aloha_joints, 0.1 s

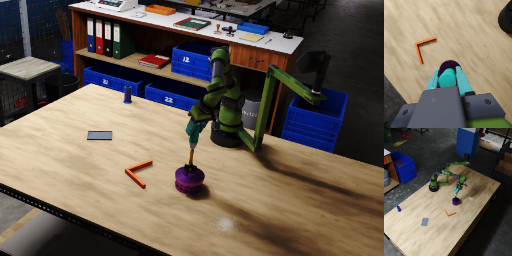R joints -29 32 38 73 -78 123 97, 320 294 249, 12 -39 -91, -97 -25 -2, 38. Camera 853 1462 948, -36 -80 -47, -93 36 10
[-0.500, 0.555, 0.657, 1.270, -1.367, 2.148, 1.701, 0.41]

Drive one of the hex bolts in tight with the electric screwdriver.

[-0.499, 0.564, 0.657, 1.278, -1.358, 2.150, 1.697, 0.00]
